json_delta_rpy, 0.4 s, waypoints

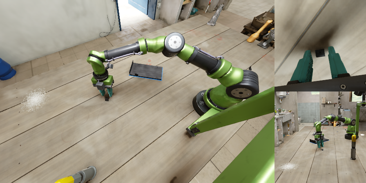R 372 453 38, -13 11 -98, -65 -76 0, 34. Camera 37 463 531, 43 -28 -85, -55 -84 0

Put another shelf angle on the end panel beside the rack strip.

{"arm": {"position": {"x": 0.4, "y": 0.2, "z": -1.4}, "rotation": {"roll": 0.1, "pitch": 0.0, "yaw": 0.0}}}
